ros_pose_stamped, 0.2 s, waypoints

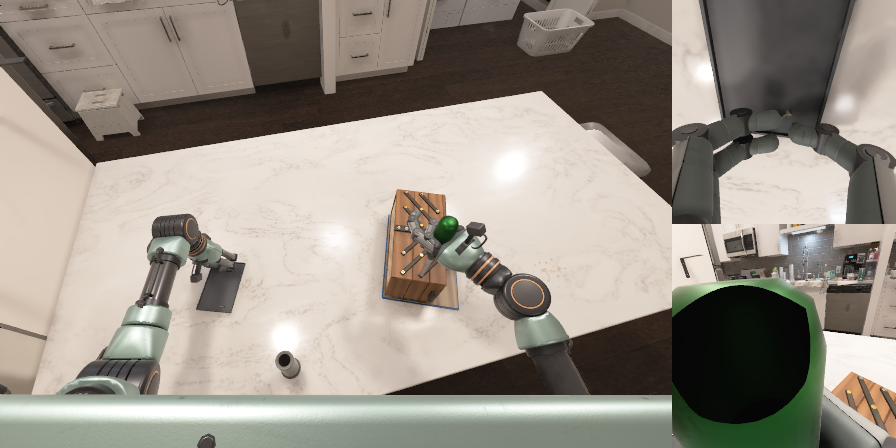R 473 -157 299, 76 65 -4, 65 -76 -1, 0, tips 0 6 136, 12 -30 59, -12 -31 60. L 495 332 16, 12 -8 -99, 5 100 -7, 7, tips 0 13 130, 12 -11 130, -12 -11 131. Base. Head 0 56. Camera 122 1 786, 56 0 -83, 0 -100 0
right_pose: {position: {x: 0.4731, y: -0.1567, z: 0.2991}, orientation: {x: -0.677, y: -0.244, z: -0.650, w: 0.245}}
right_gripper: {position: 0.0000}
right_thumb: {thumb_x: 0.0000, thumb_y: 0.0065, thumb_z: 0.1363}
right_index: {index_x: 0.0115, index_y: -0.0305, index_z: 0.0588}
right_middle: {middle_x: -0.0115, middle_y: -0.0307, middle_z: 0.0603}
left_pose: {position: {x: 0.4945, y: 0.3316, z: 0.0158}, orientation: {x: 0.025, y: 0.997, z: -0.036, w: 0.059}}
left_gripper: {position: 0.0067}
left_thumb: {thumb_x: 0.0000, thumb_y: 0.0126, thumb_z: 0.1301}
left_index: {index_x: 0.0115, index_y: -0.0108, index_z: 0.1301}
left_middle: {middle_x: -0.0115, middle_y: -0.0115, middle_z: 0.1305}
base: {forward: 0.0000, left: 0.0000, turn_left: 0.000}
head: {pan: 0.001, tilt: 0.977}

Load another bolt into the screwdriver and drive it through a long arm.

right_pose: {position: {x: 0.4728, y: -0.1570, z: 0.2945}, orientation: {x: -0.674, y: -0.243, z: -0.653, w: 0.246}}
right_thumb: {thumb_x: 0.0000, thumb_y: 0.0137, thumb_z: 0.1328}
right_index: {index_x: 0.0085, index_y: 0.0115, index_z: 0.0203}
right_middle: {middle_x: -0.0085, middle_y: 0.0113, middle_z: 0.0200}
left_pose: {position: {x: 0.4954, y: 0.3313, z: 0.0102}, orientation: {x: 0.026, y: 0.997, z: -0.036, w: 0.059}}
left_gripper: {position: 0.0069}
left_thumb: {thumb_x: 0.0000, thumb_y: 0.0124, thumb_z: 0.1299}
left_index: {index_x: 0.0115, index_y: -0.0117, index_z: 0.1299}
left_middle: {middle_x: -0.0115, middle_y: -0.0117, middle_z: 0.1307}
base: {forward: 0.0002, left: -0.0003, turn_left: 0.000}
head: {pan: 0.001, tilt: 0.979}
